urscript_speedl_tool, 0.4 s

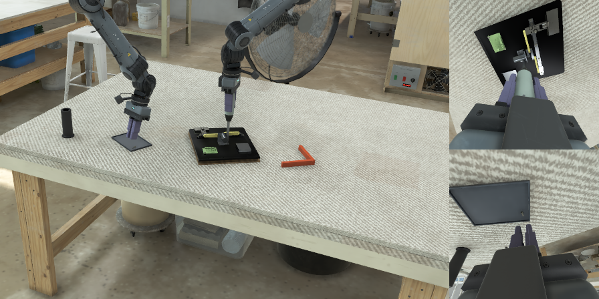R -303 843 1753, -20 95 -22, 73 0 -68, 10. L 61 727 1806, 1 100 0, 27 0 96, 35. Base. Camera 1663, 3 45 89, 100 -6 0

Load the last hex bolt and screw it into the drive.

speedl(in_tool([0.000, 0.000, 0.000, 0.00, 0.00, 0.00]), a=5) # right
rq_move(228) # right
speedl(in_tool([0.000, 0.000, -0.020, 0.00, 0.00, 0.00]), a=5) # left
rq_move(254) # left
set_base([0.000, 0.000, 0.000])
